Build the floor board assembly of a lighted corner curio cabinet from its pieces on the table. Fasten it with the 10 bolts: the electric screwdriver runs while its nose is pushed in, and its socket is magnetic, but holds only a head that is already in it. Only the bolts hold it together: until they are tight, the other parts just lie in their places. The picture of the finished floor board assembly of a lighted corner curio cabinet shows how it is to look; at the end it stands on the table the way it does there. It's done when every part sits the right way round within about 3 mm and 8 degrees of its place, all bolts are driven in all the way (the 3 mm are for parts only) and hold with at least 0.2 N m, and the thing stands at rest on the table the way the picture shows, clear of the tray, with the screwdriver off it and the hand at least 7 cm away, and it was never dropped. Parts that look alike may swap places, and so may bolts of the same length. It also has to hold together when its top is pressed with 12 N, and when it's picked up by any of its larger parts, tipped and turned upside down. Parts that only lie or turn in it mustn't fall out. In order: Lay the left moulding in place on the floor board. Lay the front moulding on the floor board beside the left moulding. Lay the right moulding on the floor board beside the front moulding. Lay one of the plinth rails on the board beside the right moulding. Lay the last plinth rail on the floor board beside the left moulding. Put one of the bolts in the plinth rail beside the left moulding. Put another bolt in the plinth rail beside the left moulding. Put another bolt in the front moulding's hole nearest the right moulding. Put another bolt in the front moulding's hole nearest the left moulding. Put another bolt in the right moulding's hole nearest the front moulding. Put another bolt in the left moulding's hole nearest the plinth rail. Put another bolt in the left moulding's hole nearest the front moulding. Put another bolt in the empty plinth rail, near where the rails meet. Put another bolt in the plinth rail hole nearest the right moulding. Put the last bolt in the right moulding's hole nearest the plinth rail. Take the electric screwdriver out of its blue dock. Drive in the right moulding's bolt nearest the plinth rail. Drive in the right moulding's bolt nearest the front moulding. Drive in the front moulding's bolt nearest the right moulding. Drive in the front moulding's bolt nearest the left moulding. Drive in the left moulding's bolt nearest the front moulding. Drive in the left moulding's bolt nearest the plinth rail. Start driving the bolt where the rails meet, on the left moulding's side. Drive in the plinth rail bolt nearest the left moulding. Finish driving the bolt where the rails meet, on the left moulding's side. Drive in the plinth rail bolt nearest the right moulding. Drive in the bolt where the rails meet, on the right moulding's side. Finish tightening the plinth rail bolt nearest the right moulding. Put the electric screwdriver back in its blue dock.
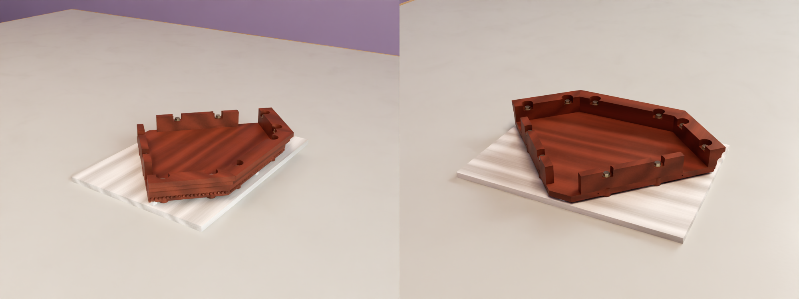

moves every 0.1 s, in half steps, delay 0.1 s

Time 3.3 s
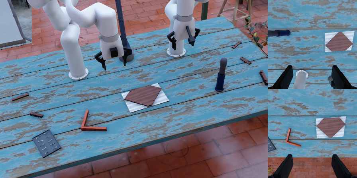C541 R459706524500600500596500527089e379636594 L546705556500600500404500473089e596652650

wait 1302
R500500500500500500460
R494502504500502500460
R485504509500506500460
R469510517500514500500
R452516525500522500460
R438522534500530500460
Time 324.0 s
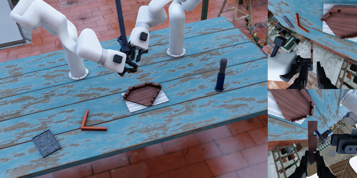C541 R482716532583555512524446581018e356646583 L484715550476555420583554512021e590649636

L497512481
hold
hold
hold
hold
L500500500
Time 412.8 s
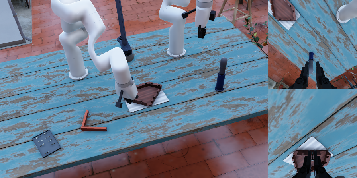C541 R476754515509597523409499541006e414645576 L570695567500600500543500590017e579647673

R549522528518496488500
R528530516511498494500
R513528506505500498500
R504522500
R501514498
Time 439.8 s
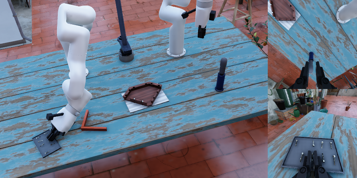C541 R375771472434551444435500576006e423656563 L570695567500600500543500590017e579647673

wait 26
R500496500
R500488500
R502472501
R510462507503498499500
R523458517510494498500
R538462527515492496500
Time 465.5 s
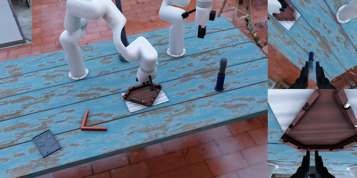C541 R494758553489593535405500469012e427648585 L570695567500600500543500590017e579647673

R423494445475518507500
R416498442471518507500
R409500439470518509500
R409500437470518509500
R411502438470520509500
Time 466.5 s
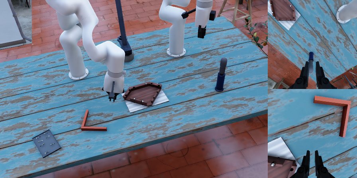C541 R449757521479597491402480508012e403637591 L570695567500600500543500590017e579647673

R411498438470520509500
R407496438468520508500
R409496439468518508500
R408498436470520509500
R406498436470520509500
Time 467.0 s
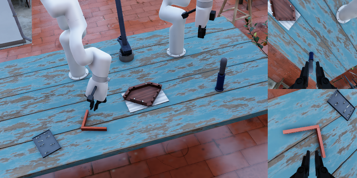C541 R427756507470591472407478529012e397637591 L570695567500600500543500590017e579647673

R412498441470518509500
R414500441470518509500
R413504439470518509500e529510473
R415506440471518507500
R413508439469518506500
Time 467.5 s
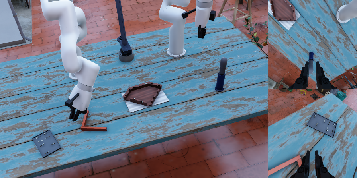C541 R401757489456577455416483552012e400638586 L570695567500600500543500590017e579647673

R413508439471520507500
R413508439470518509500
R412508441470518509500e556540446
R413512443473518508500
R428516450476516505500
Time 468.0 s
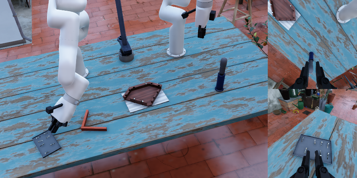C541 R377759473442560445428493569012e413645574 L570695567500600500543500590017e579647673

R446522464481512505500
R467530480488506503500
R485532489495502502500
R494526498497502501500
R500516500
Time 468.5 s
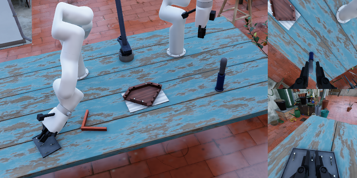C541 R367766466436551443434500575012e420656561 L570695567500600500543500590017e579647673

R502510501
hold
hold
hold
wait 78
R498502499500498500500
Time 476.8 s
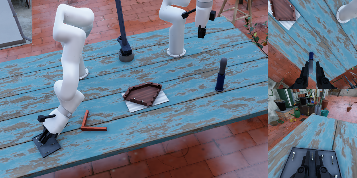C541 R367767467435551443434500575012e421657560 L570695567500600500543500590017e579647673

R498504499
R496506498500498500500
R499508497
R497510497500498500500
R499510497
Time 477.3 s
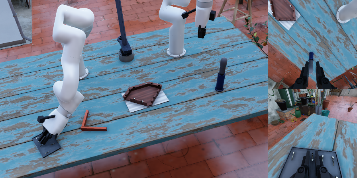C541 R366769466436551442433500574012e421658559 L570695567500600500543500590017e579647673

R498508499500498500500
R500506500
R501506498
R501504498
R499504502
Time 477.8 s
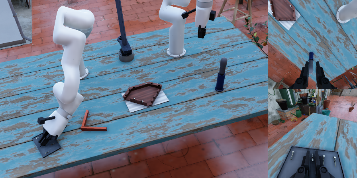C541 R366771466437551441432500573012e421659558 L570695567500600500543500590017e579647673

R500504500
R500506500
R500500500
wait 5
R500500500500500500494
R500500500500500500494
R500500500500500500494
R500500500500500500490
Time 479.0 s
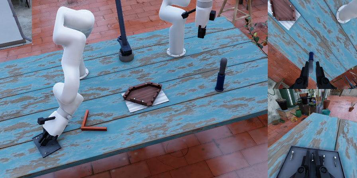C541 R366771466437551441432500573010e421660558 L570695567500600500543500590017e579647673

hold
hold
hold
hold
hold
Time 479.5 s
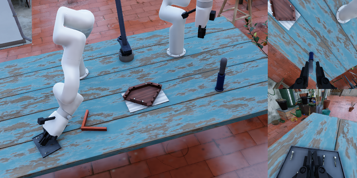C541 R366771466437551441432500573006e421660558 L570695567500600500543500590017e579647673

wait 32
R500496500
R499490502
R501476503
R504466506503498499500
R519458512507496499500
R533458525514492497500
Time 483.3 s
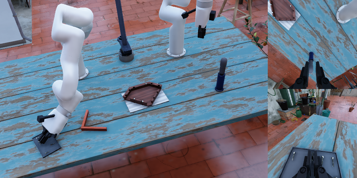C541 R367766466438552441431500573006e419656561 L570695567500600500543500590017e579647673

R558468538521486496500
R567478552527484494500
R580486558529482493500
R581484561531480494500
R582486561531478494500
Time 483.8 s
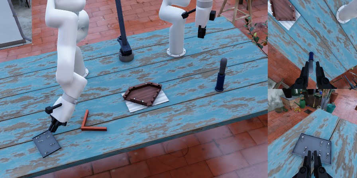C541 R379759476446563445424491564006e410643575 L570695567500600500543500590017e579647673

R585488560531478494500
R583490560533480494500
R581488559534480493500
R581492559532480492500
R582494561531480494500
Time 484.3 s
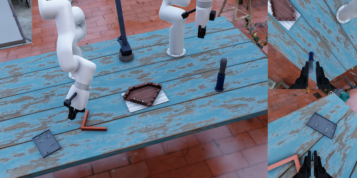C541 R403755493461582458412480542006e396637588 L570695567500600500543500590017e579647673

R584498564533478494500
R580498562533480494500
R582500563534480493500
R583498560532480492500
R583498560532478492500
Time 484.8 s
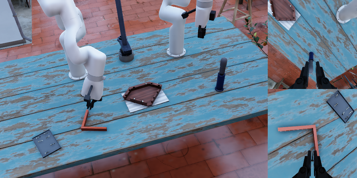C541 R425755509473593477404477518006e393636593 L570695567500600500543500590017e579647673

R585498560533478494500
R581500559533480494500
R581500559531480494500
R584500562531480494500
R585500560531480494500
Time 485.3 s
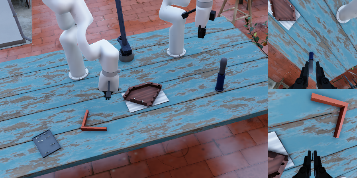C541 R445754524481598498402481496006e399637592 L570695567500600500543500590017e579647673

R584500564534480493500
R581500565534480493500e556514496
R576500561531480494500
R576502556531480494500
R565512545526484496500
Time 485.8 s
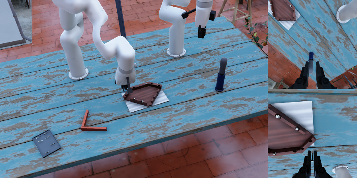C541 R469754542485596525405493471006e412640591 L570695567500600500543500590017e579647673

R549522534521488496500
R530528522514492497500
R516528509
R507524503
R500518500500500500500
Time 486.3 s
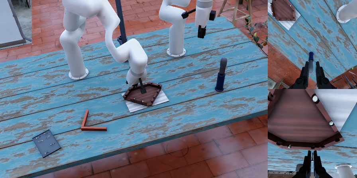C541 R480759551485591539408502460006e423645588 L570695567500600500543500590017e579647673

hold
hold
hold
R500500500
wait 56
R500502500
R499504502501500498500
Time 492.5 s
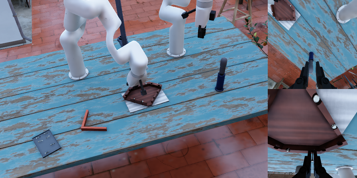C541 R481762551485591539408502460006e425646587 L570695567500600500543500590017e579647673

R497506501502500496500
R497508501
R498508499
R500508500
R501506498501500498500
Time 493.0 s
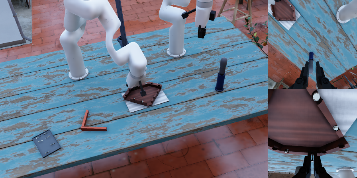C541 R480763551486591539408503460006e425646587 L570695567500600500543500590017e579647673

R500506500
hold
R500504500
R500502500
R500504500
